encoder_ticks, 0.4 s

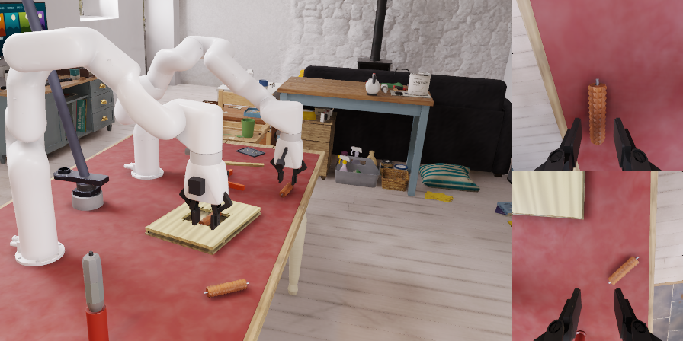R joints 42 5 -39 120 4 56 -82, 533 -305 179, 0 0 -100, 99 -15 0, 44. L joints 27 34 -31 103 22 49 -113, 627 330 64, 0 0 -100, -99 14 0, 43. Camera 899 -1329 713, -22 91 -35, 97 25 4
2521,2107,1599,3419,2094,2686,1120,44,2353,2438,1700,3224,2303,2601,766,43

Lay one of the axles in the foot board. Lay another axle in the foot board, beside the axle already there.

2495,2213,1585,3374,2183,2654,1236,44,2355,2435,1700,3232,2304,2593,766,43
